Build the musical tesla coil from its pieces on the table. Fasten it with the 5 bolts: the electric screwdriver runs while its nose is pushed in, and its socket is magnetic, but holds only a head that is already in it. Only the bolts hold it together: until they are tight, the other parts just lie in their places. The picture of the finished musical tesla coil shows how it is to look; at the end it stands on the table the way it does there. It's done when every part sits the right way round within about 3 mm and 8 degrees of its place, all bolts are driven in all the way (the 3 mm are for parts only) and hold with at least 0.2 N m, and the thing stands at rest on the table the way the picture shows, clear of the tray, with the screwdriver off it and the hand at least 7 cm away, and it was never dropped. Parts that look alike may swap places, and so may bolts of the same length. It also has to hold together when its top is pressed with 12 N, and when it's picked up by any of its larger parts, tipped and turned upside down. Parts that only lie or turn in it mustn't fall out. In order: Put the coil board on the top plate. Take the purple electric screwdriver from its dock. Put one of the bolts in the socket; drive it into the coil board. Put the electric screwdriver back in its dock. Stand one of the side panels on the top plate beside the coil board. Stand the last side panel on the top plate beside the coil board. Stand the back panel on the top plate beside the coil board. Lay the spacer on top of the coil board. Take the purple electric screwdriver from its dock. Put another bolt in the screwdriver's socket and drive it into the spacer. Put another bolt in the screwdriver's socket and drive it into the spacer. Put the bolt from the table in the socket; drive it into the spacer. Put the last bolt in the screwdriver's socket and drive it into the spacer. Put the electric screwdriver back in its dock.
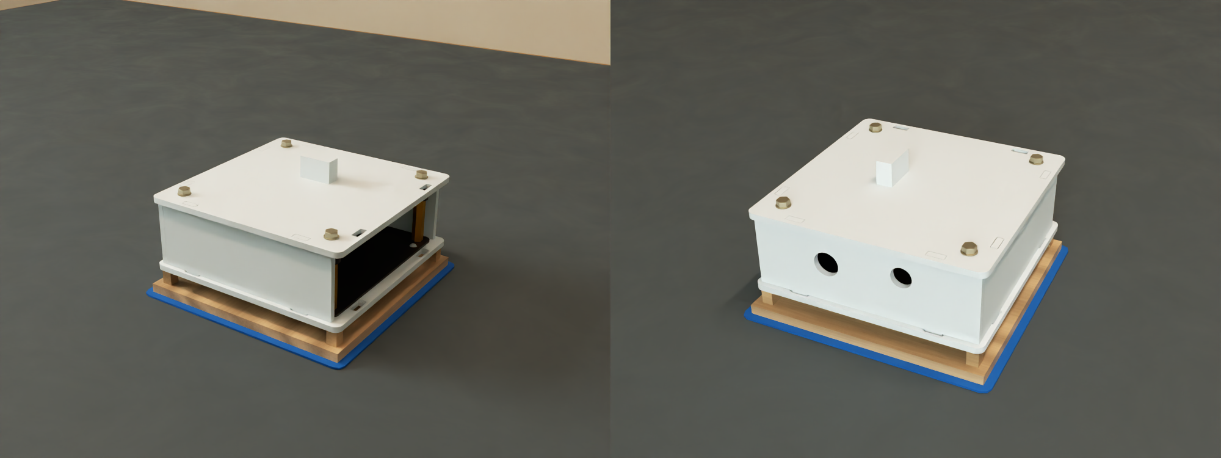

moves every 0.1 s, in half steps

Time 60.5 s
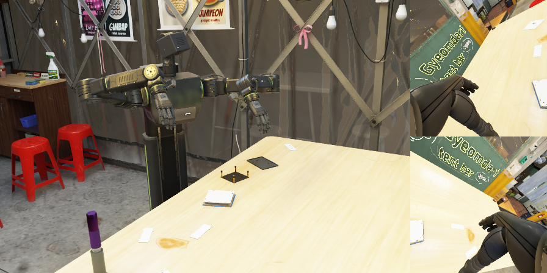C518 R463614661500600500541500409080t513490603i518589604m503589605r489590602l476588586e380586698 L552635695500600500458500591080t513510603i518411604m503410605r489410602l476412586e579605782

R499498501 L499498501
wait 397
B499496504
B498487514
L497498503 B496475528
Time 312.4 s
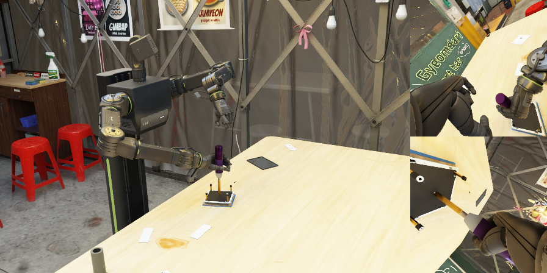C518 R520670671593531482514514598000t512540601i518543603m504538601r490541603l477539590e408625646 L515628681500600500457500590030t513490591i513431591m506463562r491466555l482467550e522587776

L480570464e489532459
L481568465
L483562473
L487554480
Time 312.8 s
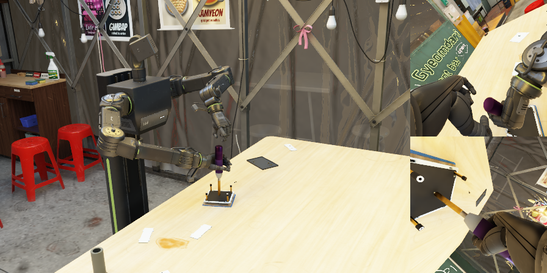C518 R519670671593531482514514598000t512540601i518543603m504538601r490541603l477539590e408625646 L512640674500600500457500590030t513490591i513431591m506463562r491466555l482467550e521592769

L492546491
L496540498
L500532503
L500522503
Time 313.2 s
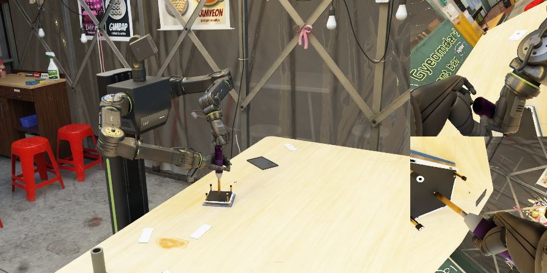C518 R519670671593531482514514598000t512540601i518543603m504538601r490541603l477539590e408625646 L511648673500600500457500590030t513490591i513431591m506463562r491466555l482467550e520596767

L500514503
Rl500498500
hold
Lm499500501
Rl500499499 Lm499500502
hold
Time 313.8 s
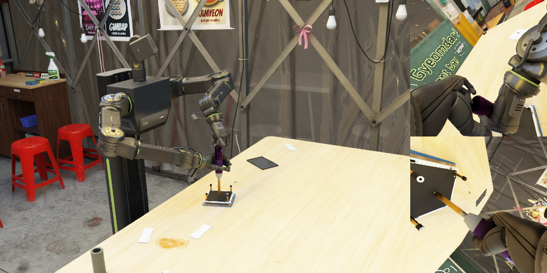C518 R519670671593531482514514598000t512540601i518543603m504538601r490541603l477539590e408625646 L511649673501600500457501590030t513490591i513431591m505463561r491466555l482467550e520597767

hold
Lt500495500i500505501
Lm500500501
hold
Lt501497500i501505500
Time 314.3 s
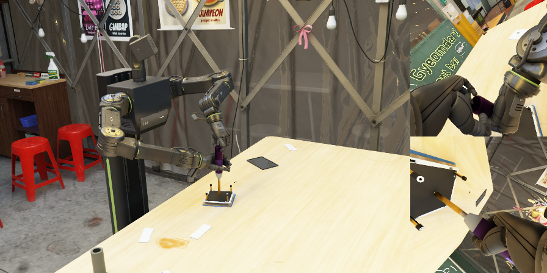C518 R519670671593531482514514598000t512540601i518543603m504538601r490541603l477539590e407625646 L511649673501600500457501590023t513486591i513436592m505464561r491466555l482467550e520597767

Li501505500
Li501505500
Lt499503500i500505500
Li500505500
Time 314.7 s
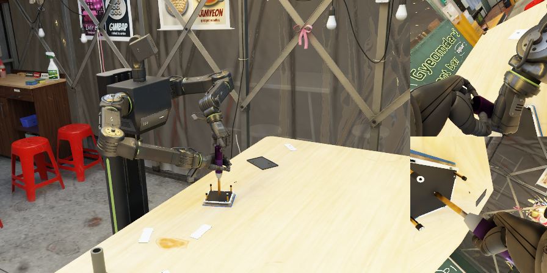C518 R519670671593531482514514598000t512540601i518543603m504538601r490541603l477539590e407625646 L511649673501600500457501590020t514485591i514441592m505464561r491466555l482467550e520597767

Rl499499500 Li501505500
Lt500499499i500501499
Lt501489497i502509495m501500500r500500499l500500499
Lt502479494i503517490m501500498r500500497l501500498
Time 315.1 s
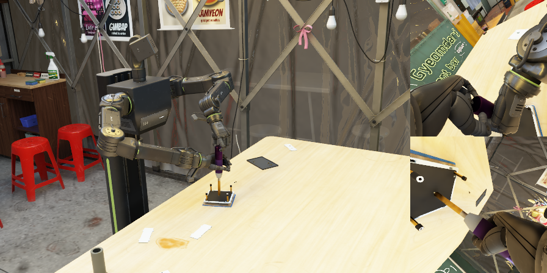C518 R519670672593531482514514598000t512540601i518543603m504538601r490541603l477539590e407625646 L511649673501600500457501590017t513484590i515444591m505464560r491466555l482467549e520597767

Lt503475491i505522486m500500497
L498500504l501500498
Lt503475490i505524485m500500497r500500498l500500498
Lm500500497r500500498
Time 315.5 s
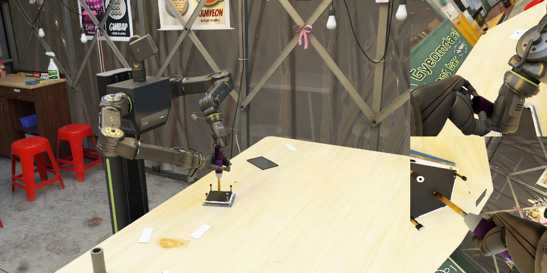C518 R519670671593531482514514598000t512540601i518543603m504538601r490541603l477539590e407625646 L511649673500600500457500590016t513482591i514443592m505464557r492466552l482467547e520597767

Li506525483r500500498l500500498
L500502503i505525483m500500497r500500498
Lr500500498l501499498
Lm500499498r500499498
Lr500499498l500499498
L500504503m500499499
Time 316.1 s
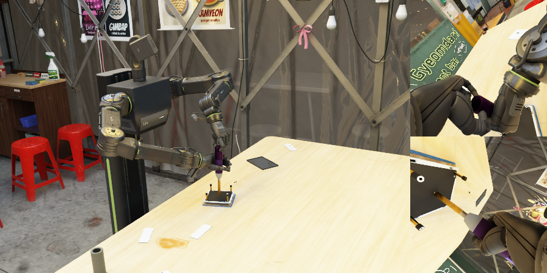C518 R519670671593531483514514598000t512540601i518543603m504538601r490541603l477539590e407625646 L511649673500600500457500590016t513482591i515443592m505463553r492465548l482466544e520597767

R498500504 L500506503r500499498
R500504503 L500508503l500499499
R500506503 L500510503
R500506503 L500510503l500499500
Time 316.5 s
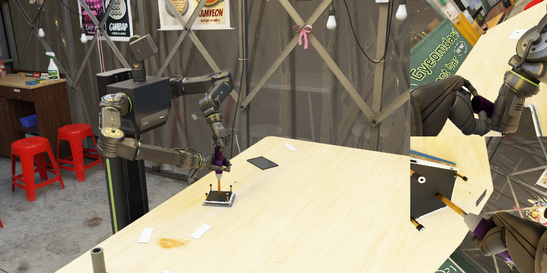C518 R519670671593531483514514598000t512540601i518543603m504538601r490541603l477539590e408625647 L511650673500600500457500590016t513482591i515443592m505462553r492464547l482465542e521597767

L500510503
R500504503
L500508503
hold
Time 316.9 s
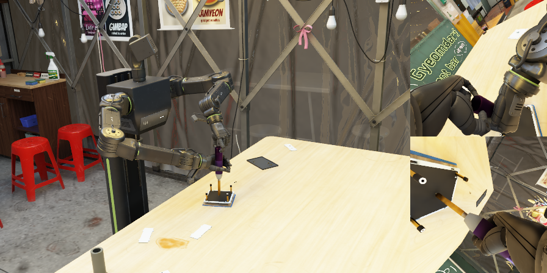C518 R519671672593531483514514598000t512540601i518543603m504538601r490541603l477539590e408626647 L511650673501600500457500590016t513482591i515443592m505462553r492464547l482465543e521598767

R500504503 L500508503
Ri498476485
R500504503 L500510503
hold
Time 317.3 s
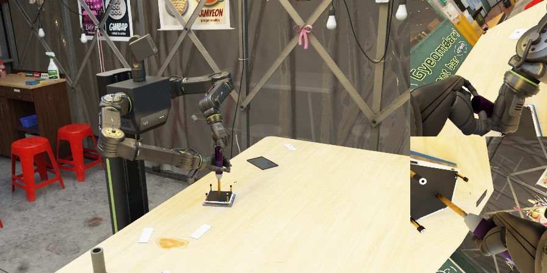C518 R519671672593531483514514598000t512540601i518543603m504538601r490541603l477539590e408626647 L511650673501600500457501590016t514482591i515443592m505462553r492464547l482465543e521598767

R500506503
L501510501
L501512501
R500506503 L500512503
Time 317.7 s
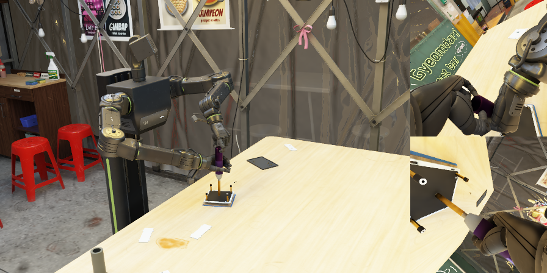C518 R520671672593531483514514598000t512540601i518543603m504538601r490541603l477539590e408626647 L511650673501600500457501590016t514482591i515443592m505462553r492464547l482465543e521598767

hold
Li505525484
hold
hold
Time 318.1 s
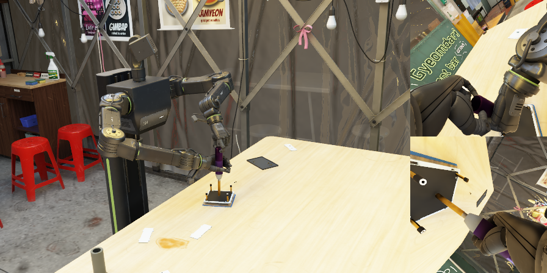C518 R520671672593532483513514598000t512540601i518543603m504538601r490541603l477539590e408626647 L511650673501600500457501590016t514482591i514443592m505462553r492464547l482465543e521598767

hold
hold
hold
R499504501
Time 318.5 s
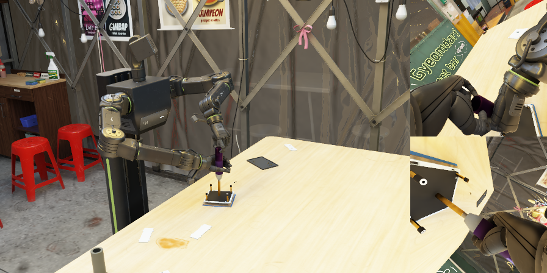C518 R520671672593531483513514598000t512540601i518543603m504538601r490541603l477539590e408626647 L511651673501600500457501590016t514482591i514443592m505462553r492464547l482465543e521598767

L499510501
hold
hold
Rl500498500 Lt502477489
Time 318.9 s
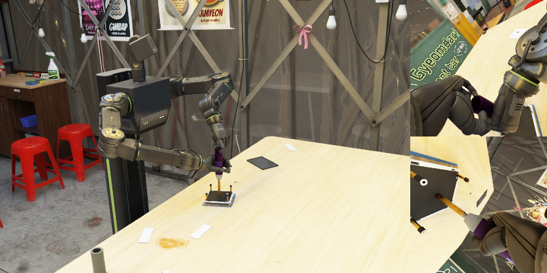C518 R520672672593531483513514598000t512540601i518543603m504538601r490541603l477539590e408626647 L511651673501600500457501590016t514482591i514443592m505462553r492464547l482465543e521598767

hold
hold
Rl500499499
hold
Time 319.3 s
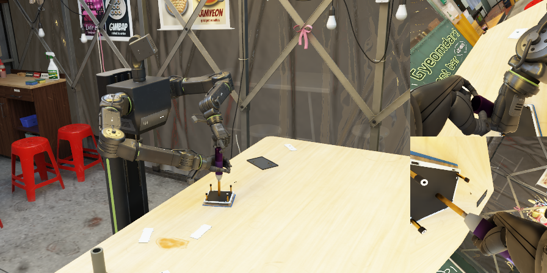C518 R520672672593531483513514598000t512540601i518543603m504538601r490541603l477539590e408626647 L511651673501600500457501590016t514482591i514443592m505462553r492464547l482465543e521598767

hold
hold
hold
hold
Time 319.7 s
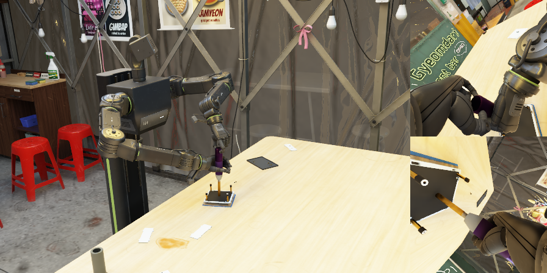C518 R519672672593531483513514598000t512540601i518543603m504538601r490541603l477539589e408626647 L511651673501600500457500590016t515482591i514443592m505462553r492464547l482465543e521598767

hold
Rt509526484 Li506525483
hold
hold
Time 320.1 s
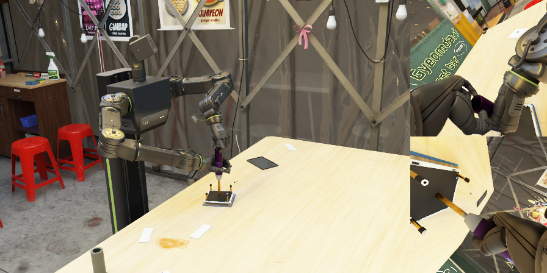C518 R520672672593531483513514598000t512540601i518543603m504538601r490541603l477539590e408626647 L511651673501600500457500590016t515482591i514443592m505462553r492464547l482465543e521598767

hold
Lt500477489
R499498501 L501504501
hold
R499496501 Lt500477488
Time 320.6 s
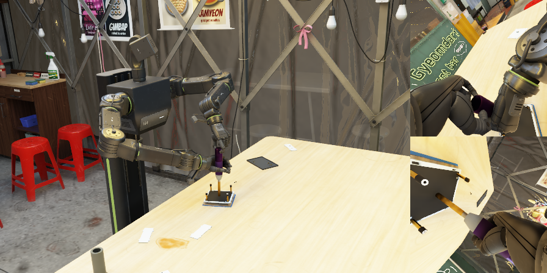C518 R520672672593531483514514598000t512540601i518543603m504538601r490541603l477539590e408626647 L511651673500600500457500590016t515482591i514443592m505462553r492464547l482465543e521598767

R500494503 L500502503
L500500503
R497494503 Lt500478491i505523486r500499500
Lt499490496i502512495
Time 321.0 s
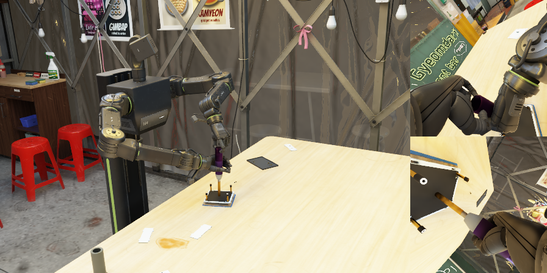C518 R520671672593531483514514598000t512540601i518543604m504538601r490541603l477539590e408626647 L511650673500600500457500590016t514482591i514443592m505462553r492464547l482465543e521598767

Lt500501500i500501500r500501500
Rl499499500 Li500499500r500501500
Lt500502500i500498500
Lt500503500i500497500
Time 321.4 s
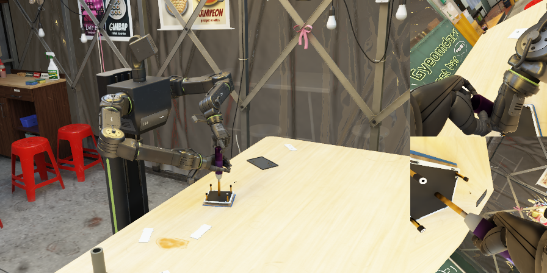C518 R520671671593531483514514598000t512540601i518543604m504538601r490541603l477539590e408626647 L511651673500600500457500590018t515483591i514441592m505462553r492465547l482465543e521598767

L500500503t499504500i499496500
Lt497509500i498490499m500501504r500500503l500502502
Lt498509501i499491499r500501503l501502503
Lt498504500m500501505r500501506l500502505
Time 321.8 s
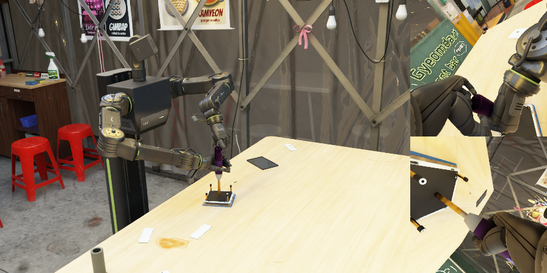C518 R519671672593531482514514598000t512540601i518543604m504538601r490541603l477539590e408626647 L511651673500600500457500590032t512492592i513432592m505464555r492465550l482467545e521598767

Lt500500499m500500505
L498500504m500501506
R499500501501500499500 Lm500499509r500500503l500500503
R494498497506500495500 L498500504t500499500m500498507
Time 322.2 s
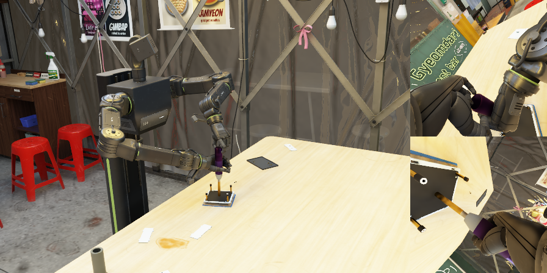C518 R520671671594531483514514598000t512540601i518543604m504538601r490541603l477539590e408626647 L511650673501600500457501590030t513491591i513430592m505465561r492466555l482467549e521598768

R489498491512500492500 L500498503m500497507
R482498481520500487500 L500492503e497492497
R477498472527502483500 L501484501
R474502467532502478500 L501472504m499500500
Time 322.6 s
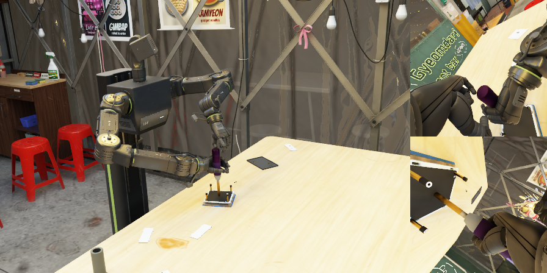C518 R517671668595526486514502599000t512540601i518543604m504538601r490541603l477539590e403632648 L511649673501600500457500590031t512490591i513430592m505462566r492466556l482467550e521597768

R471504466533502477500 L507464510m500501497
R473506465533502477500 L512462522m500501496
R473508465533502477500 L519464532
R476506468529502478500 L528472542
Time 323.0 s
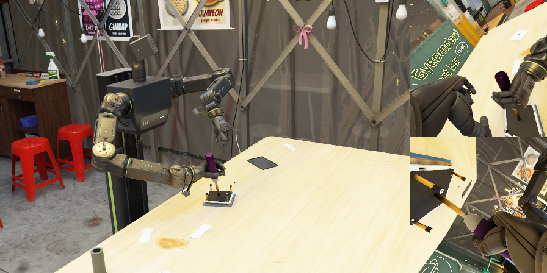C518 R513671663598517489514483598000t512540601i518543604m504538601r490541603l477539590e398642651 L513643676501600500457501590031t512490591i513430592m505463563r492466556l482467550e522594770

R480500475525502482500 L536480554
R486486485516500488500 L538488558
R493472493 L535490555e521494552
R496464498 L527492546
